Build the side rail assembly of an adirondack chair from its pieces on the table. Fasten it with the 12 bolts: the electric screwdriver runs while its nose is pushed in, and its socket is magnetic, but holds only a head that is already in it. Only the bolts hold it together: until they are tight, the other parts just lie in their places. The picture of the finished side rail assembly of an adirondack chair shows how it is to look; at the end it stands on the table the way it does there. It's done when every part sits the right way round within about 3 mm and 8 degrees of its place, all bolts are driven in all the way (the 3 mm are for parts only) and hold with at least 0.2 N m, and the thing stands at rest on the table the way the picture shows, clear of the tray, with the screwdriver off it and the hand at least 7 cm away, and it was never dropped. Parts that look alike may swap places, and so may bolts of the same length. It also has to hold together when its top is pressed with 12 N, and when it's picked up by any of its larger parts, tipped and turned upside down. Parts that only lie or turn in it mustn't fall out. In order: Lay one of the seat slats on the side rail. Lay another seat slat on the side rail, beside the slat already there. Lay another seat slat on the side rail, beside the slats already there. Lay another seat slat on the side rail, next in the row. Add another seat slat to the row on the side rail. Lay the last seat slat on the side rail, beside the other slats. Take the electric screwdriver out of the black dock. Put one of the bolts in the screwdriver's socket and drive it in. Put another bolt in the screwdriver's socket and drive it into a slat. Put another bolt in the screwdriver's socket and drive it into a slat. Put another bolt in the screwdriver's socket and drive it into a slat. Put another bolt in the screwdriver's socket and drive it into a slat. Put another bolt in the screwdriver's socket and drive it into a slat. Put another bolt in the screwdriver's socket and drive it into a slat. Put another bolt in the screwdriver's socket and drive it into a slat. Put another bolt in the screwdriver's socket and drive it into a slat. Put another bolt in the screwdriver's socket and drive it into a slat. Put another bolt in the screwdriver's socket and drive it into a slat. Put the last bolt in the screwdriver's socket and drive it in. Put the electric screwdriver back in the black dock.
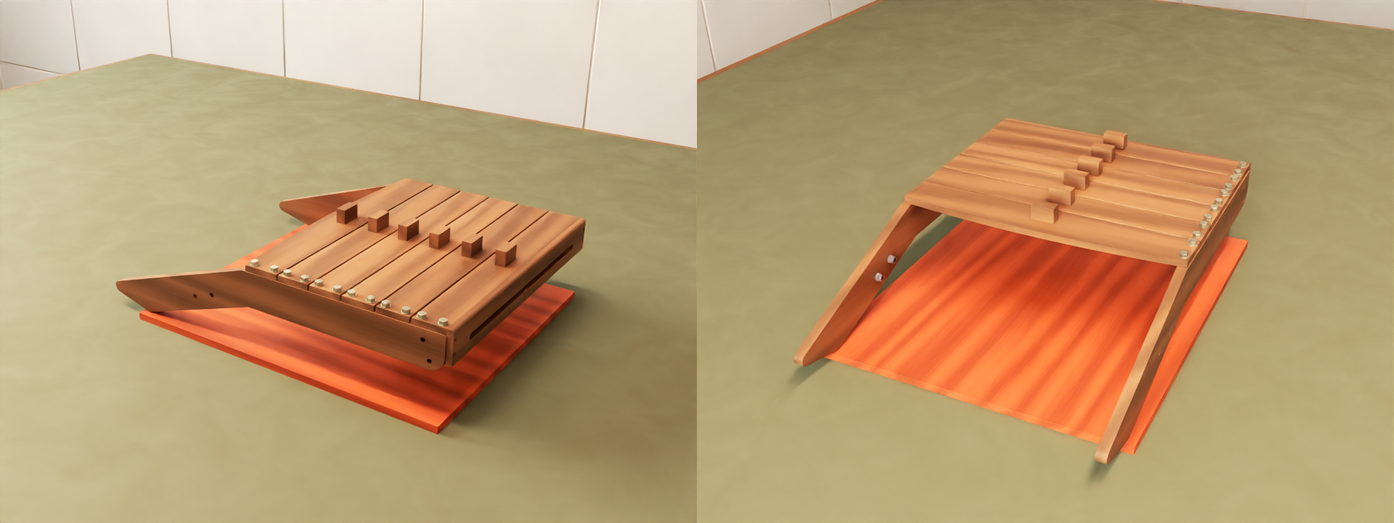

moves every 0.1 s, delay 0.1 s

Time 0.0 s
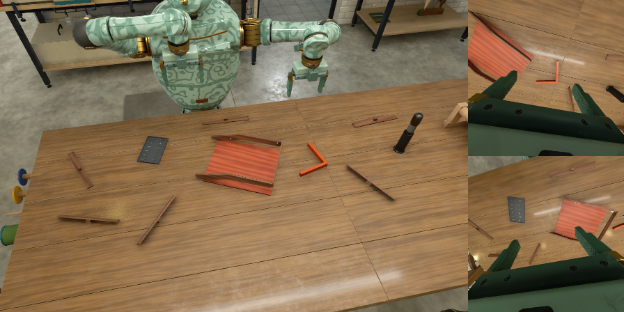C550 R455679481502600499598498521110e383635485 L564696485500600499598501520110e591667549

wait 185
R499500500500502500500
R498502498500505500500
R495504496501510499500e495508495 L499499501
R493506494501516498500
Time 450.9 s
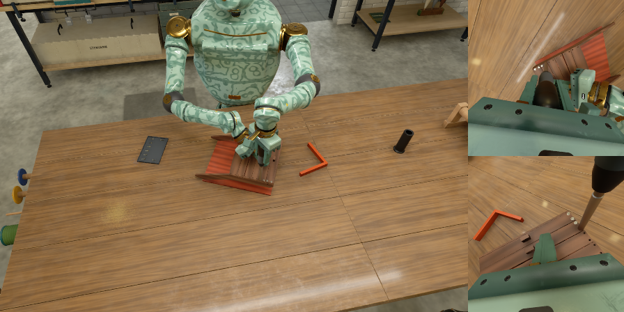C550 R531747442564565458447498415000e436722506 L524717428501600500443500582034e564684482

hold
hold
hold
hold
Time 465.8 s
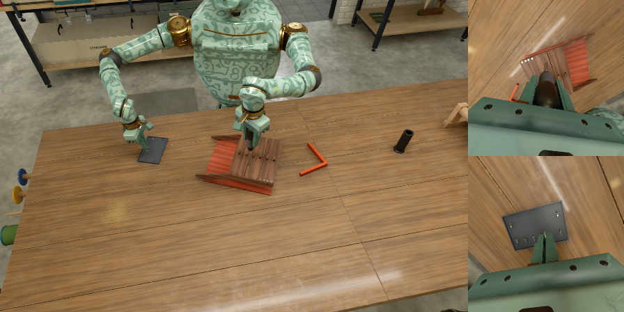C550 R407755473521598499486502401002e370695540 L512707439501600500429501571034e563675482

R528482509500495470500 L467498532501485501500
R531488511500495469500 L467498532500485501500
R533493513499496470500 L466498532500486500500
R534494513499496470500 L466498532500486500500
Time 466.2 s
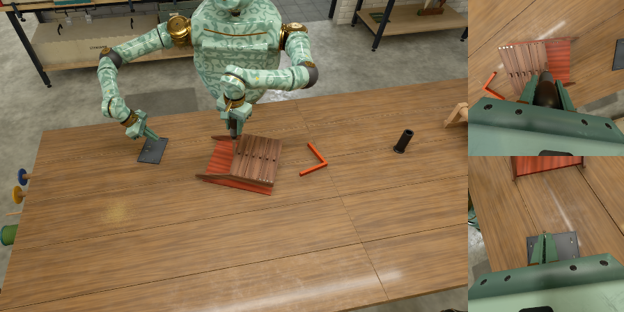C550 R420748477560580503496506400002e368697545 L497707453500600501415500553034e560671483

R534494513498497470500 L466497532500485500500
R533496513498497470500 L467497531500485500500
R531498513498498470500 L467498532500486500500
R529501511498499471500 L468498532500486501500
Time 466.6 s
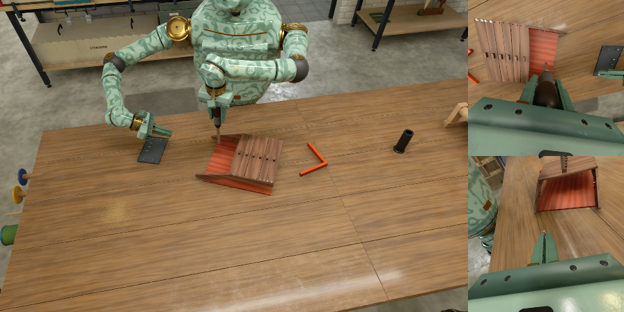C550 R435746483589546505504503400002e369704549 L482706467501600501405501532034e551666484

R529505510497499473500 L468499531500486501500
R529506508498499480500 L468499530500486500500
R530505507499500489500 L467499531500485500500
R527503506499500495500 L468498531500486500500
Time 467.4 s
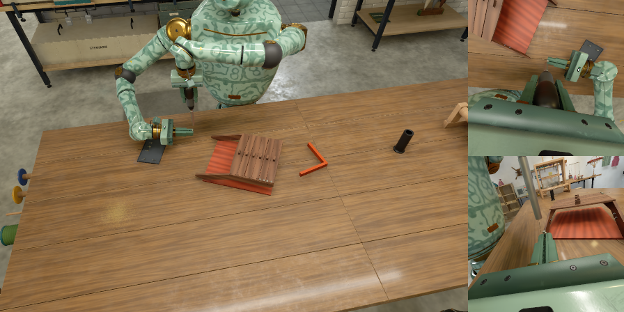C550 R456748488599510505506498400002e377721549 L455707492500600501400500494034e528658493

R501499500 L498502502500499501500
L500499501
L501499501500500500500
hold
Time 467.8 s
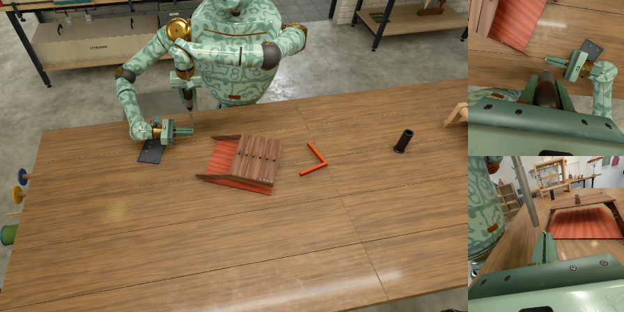C550 R456748488599510505506498400002e377721549 L454709492500600501400500492034e527659493

Le499507498
Le498519496
Le496526495
Le495528497
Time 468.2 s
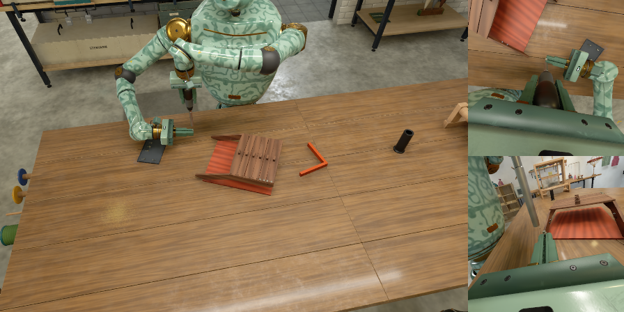C550 R456748487599510505506498400002e377721549 L454709492500600501400500492034e526663492

Le494528498
Le493525501
R500500501 L500499501e494518501
hold
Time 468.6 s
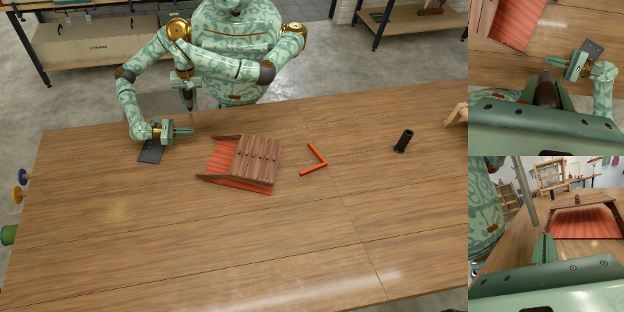C550 R456748487599511505506498400002e377721549 L454709492500600502400500492034e524675491

hold
hold
hold
hold
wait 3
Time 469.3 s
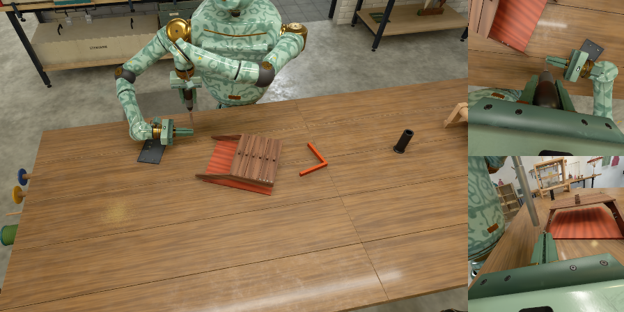C550 R456749488599511505506498400002e376721549 L454709492500600501400500492034e523677492

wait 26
L501500499
L501503495
L501506493e502502499
L502506495
L502505498e503500499
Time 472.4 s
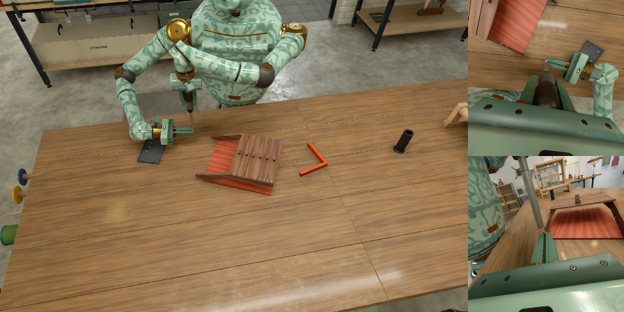C550 R456749488599511505506498400002e376721549 L454711490500600502400500492034e524678491

L501505501
R500499501 L500505502e502498499
L500506501
R500497500500500499508 L500506500
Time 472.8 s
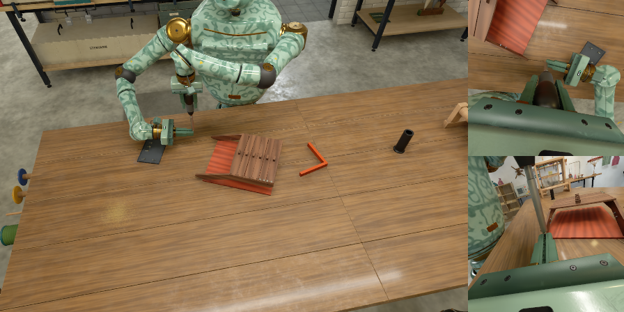C550 R456749488599511505506498400002e377721549 L454713490500600501400500492034e525678491

L500506501e501501500
L500505502
L500504501
L500501501
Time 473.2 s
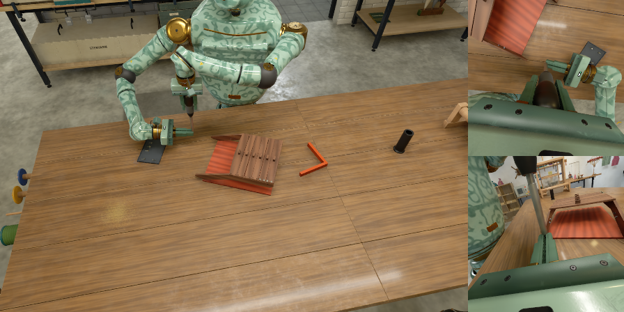C550 R456749488599511505505498400002e377720549 L454715490500600501400500492034e525678491

L500497501
R501497500500500500500 L501496501
L500498501
hold
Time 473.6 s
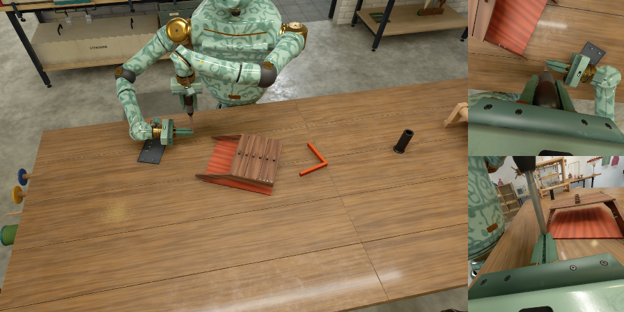C550 R456749488599511505505498400002e377720549 L454714490500600501400500492034e525677491

L500500501
R500499501
hold
hold
hold
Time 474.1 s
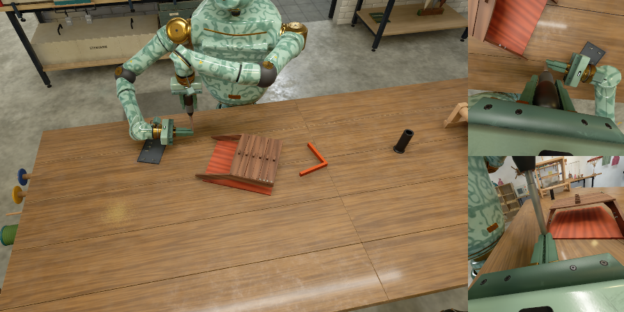C550 R456749488599511505506498400002e377720549 L454714490500600501400500492034e525677491

hold
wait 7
R500499500500500500514
R500499500500500500512
hold
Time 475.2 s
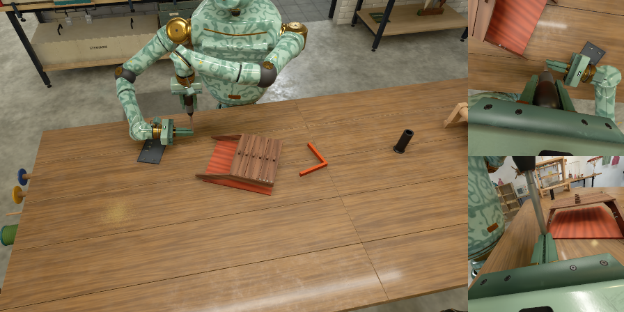C550 R456749488599511505506498400002e377720549 L454714490500600501400500492034e525677491

hold
L502496500
L508489499
R500499500 L516484495500501500500
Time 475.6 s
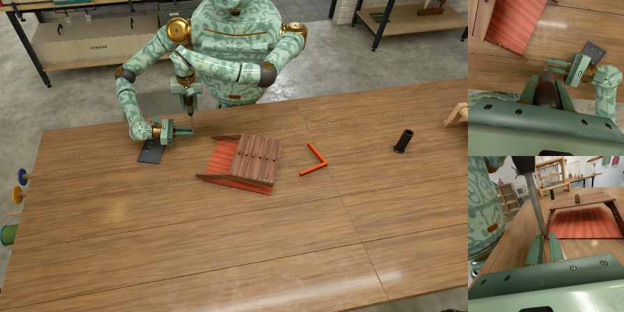C550 R456748487599511505506498400014e377720549 L454714490500600501400500492034e525677491

R497496497500500501500 L526486483500502500500
R499492492500500503500 L533490472500503500500
R513488484499500506500 L536493468500503500500
R528484479499500508500 L537495468500503500500
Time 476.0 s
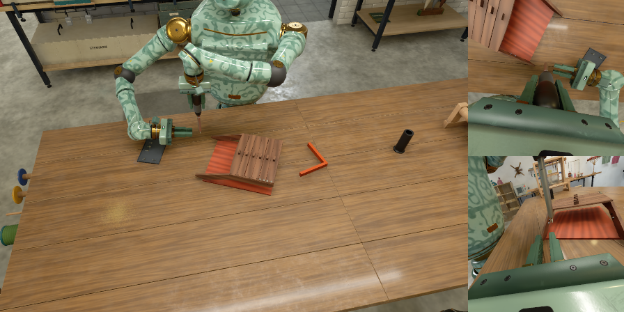C550 R455747486599513505506498400014e376719548 L465709483500600501400500495034e535674487

R534481477499500510500 L537495467500504499500
R534482476499500510500 L536495467500504499500
R534483475499500510500 L535496467500503500500
R535486475499501511497 L536497467500503500500
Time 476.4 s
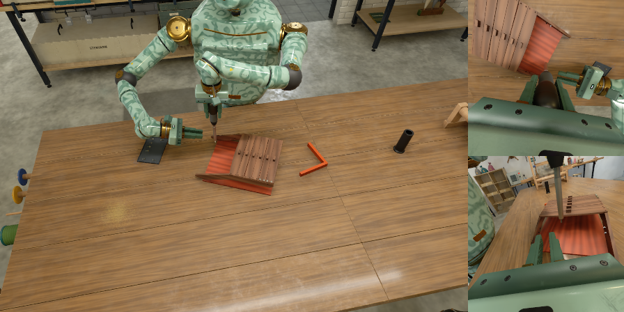C550 R467740477597525506506498400014e381718536 L479707470500600501400500500034e547674484

R537491474499501511496 L537497468499503500500e525495498
R537496474499501510500 L536497469499503500500
R538500474499501510500 L536497469500503500500
R537503474499500510497 L536499469500504500500
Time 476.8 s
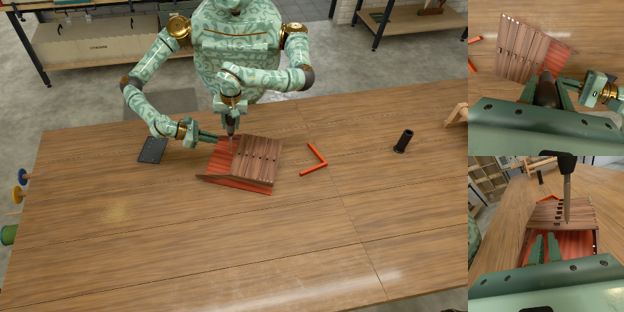C550 R485736464591541505507498400010e392713520 L497706453500600501400500506034e558674483

R537504474499500510500 L536499468499504500500e513499500
R537504473499501510500 L535500469499503500500
R538504474499501511500 L533500472499503500500
R536505475498501510497 L528504478
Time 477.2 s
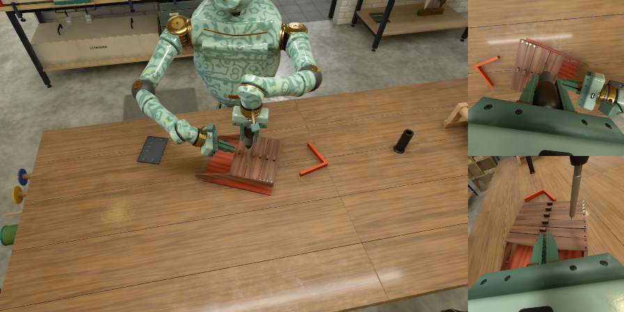C550 R501737452584554505507498400004e409708506 L513706439500600501401500511034e564675483

R531508477498501509500 L517510487499501499500
R523512482499501507500 L506513495
R512516491 L500507500
R504516497
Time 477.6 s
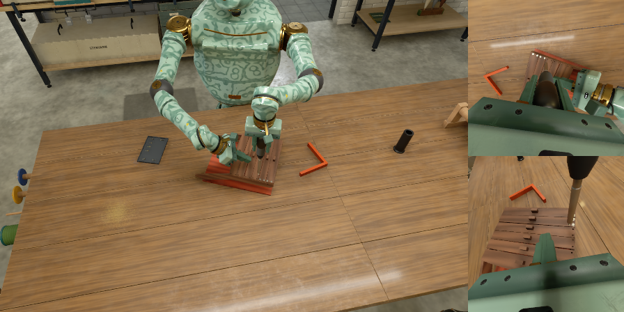C550 R515741442576565504507498400000e429702498 L521711432500600501401500514034e565678482

R501510500499500501500
hold
hold
hold
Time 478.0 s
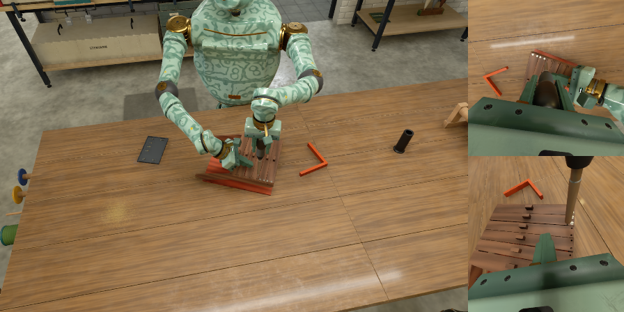C550 R516746441575566504507497400000e432703498 L521711432501600501401500514034e565679482

hold
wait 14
R500500500 L500499499
R500502500 L498501495
R500503501 L497503494
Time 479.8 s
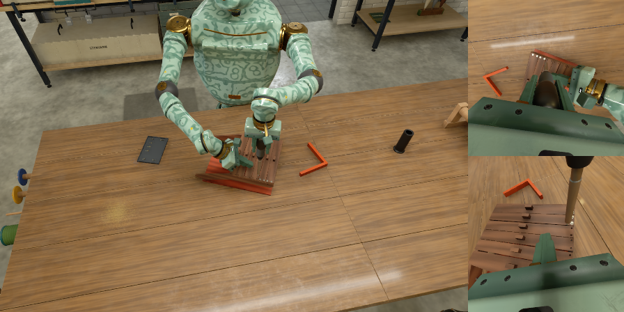C550 R516746441575566504507497400000e433703498 L521711431500600501401500514034e565679482

R499503501 L497504497
R499502501 L499503499
R500501501 L500501501
L500500501
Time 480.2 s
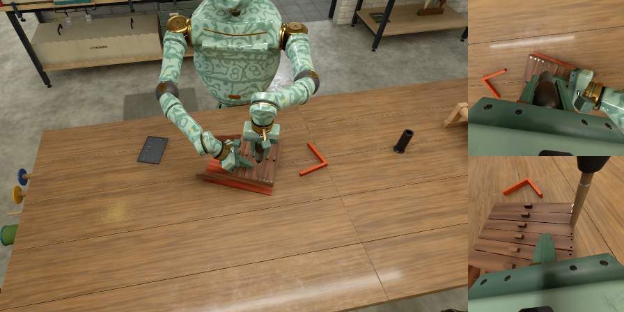C550 R516747441575566504507497400000e433704498 L520713429500600501401500514034e562680482

L500500499
hold
L501499501
L501499503
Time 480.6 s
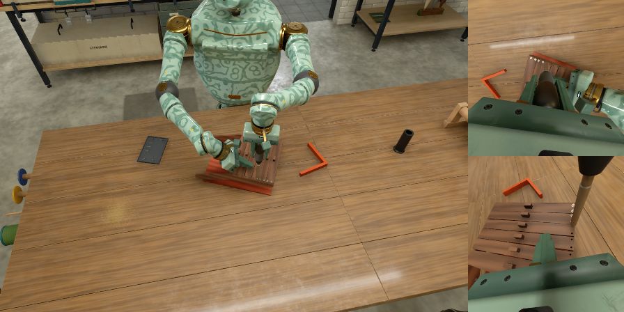C550 R516747441576565504507497400000e433704498 L520714429500600501401500514034e562680482

hold
L499498502
L498498501
hold
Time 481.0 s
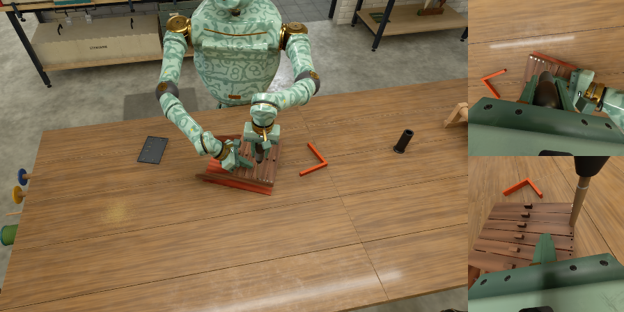C550 R516747441576565504507497400000e433704498 L520714430500600501401500513034e563681482

L499499499
L500499499
L501499499
L502499500
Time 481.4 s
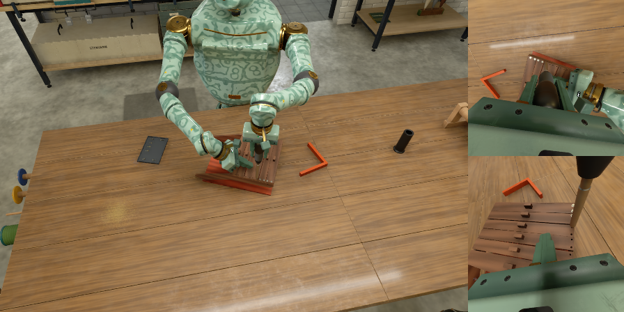C550 R516747441576565504507497400000e433704498 L519714429501600501401500514034e562680482

L502500501
hold
hold
hold
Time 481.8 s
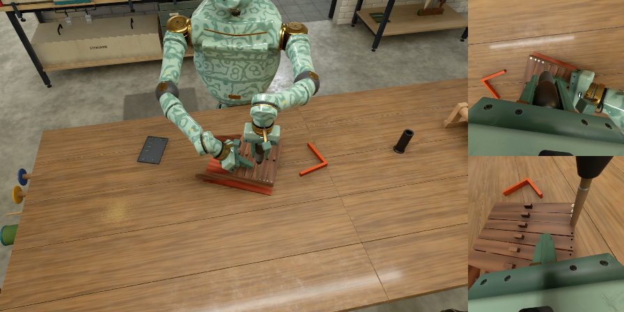C550 R516747441576565504507497400000e433704498 L520715429500600501401500514034e562681482

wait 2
L500499501
L500500501
L499501501
L500501501
L500501501
hold
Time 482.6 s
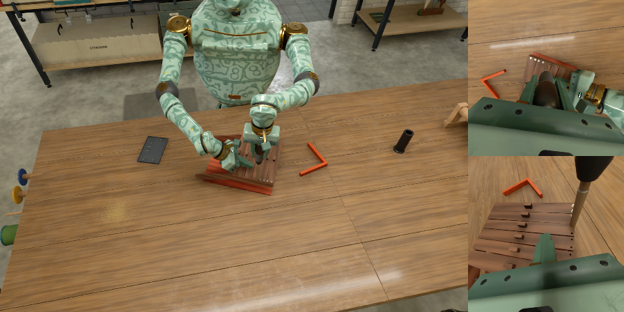C550 R516747441576565504507497400000e433704498 L520715429501600500401500514034e562681482

R500501500 L500501501
hold
L499500500
L499501499
hold
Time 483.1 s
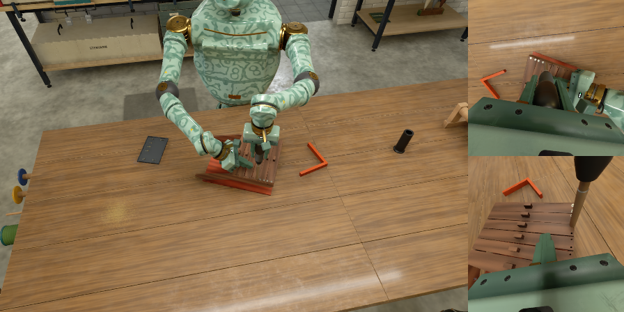C550 R516747441576565504507497400000e433704498 L520715429501600500401501514034e562681482

L501501499
L502501500
hold
L501501502
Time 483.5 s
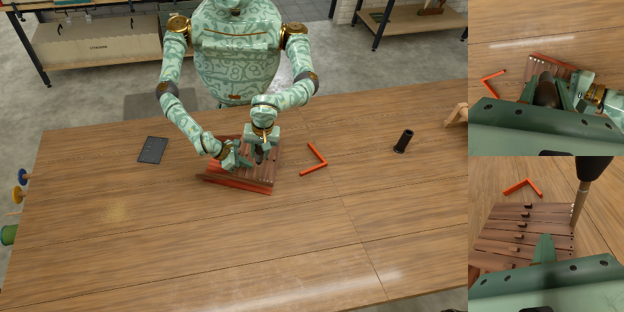C550 R516747441576565504507497400000e433704498 L520715429500600501401500514034e562681482

hold
hold
L500501500
hold
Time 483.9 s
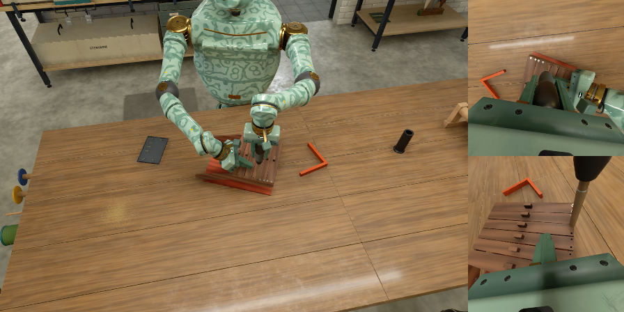C550 R516747441576565504507497400000e433704498 L520715430500600500401500514034e563681482

hold
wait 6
L500501500
L499501499
L500500499
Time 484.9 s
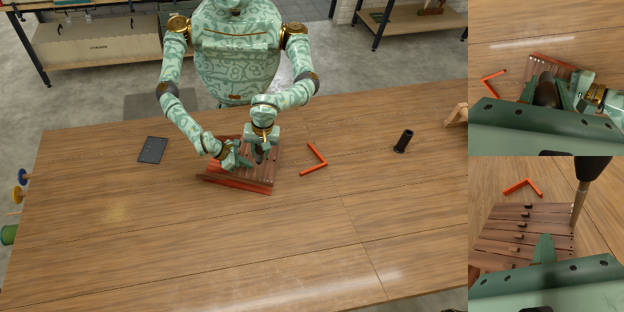C550 R516747441576565504507497400000e433704498 L520715429500600501401500514034e562681482

L501500500
hold
L501501501
L501501502
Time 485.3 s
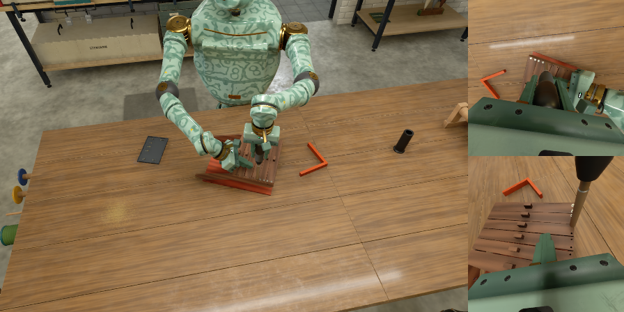C550 R516747441576565504507497400000e433704498 L520715429500600501401500514034e562681482

L500501502
L499501501
L498501500
L498501499
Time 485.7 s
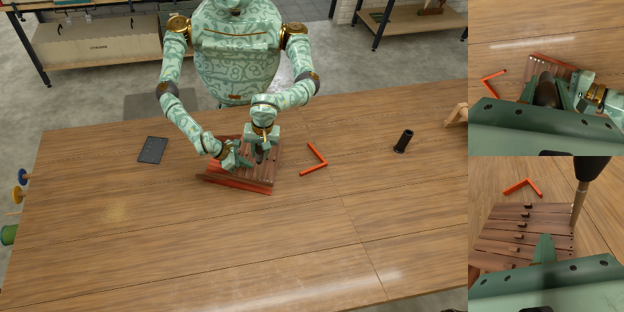C550 R516747441576565504507497400000e433704498 L520715430501600500401501513034e563681482

L499501499
L501501499
L502501499
L502501500
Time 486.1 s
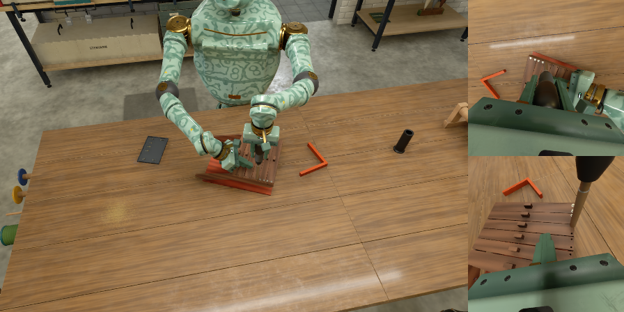C550 R516747441576565504507497400000e433704498 L520715429500600501401500514034e562681482

L502501502
L501501503
L500501503
L499501501
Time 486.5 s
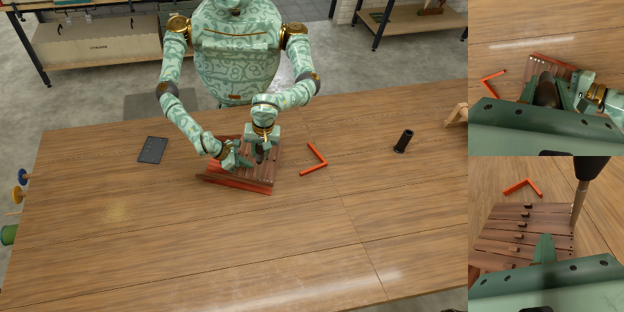C550 R516747441576565504507497400000e433704498 L520715430500600500401500513034e563682482

hold
L499501500
hold
hold
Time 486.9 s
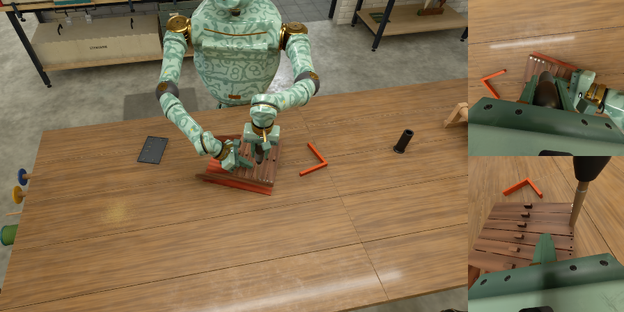C550 R516747441576565504507497400000e433704498 L520715430501600500401501513034e563681482

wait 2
L500502500
L500505501
L500508501
L500509500
L500508500
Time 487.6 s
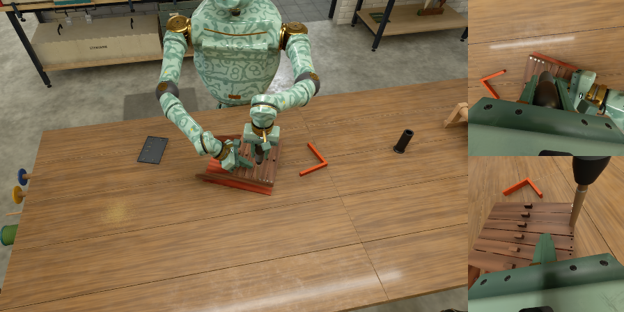C550 R516747441575566503507497400000e433704498 L520716430500600500401500514034e563682482

hold
hold
hold
hold
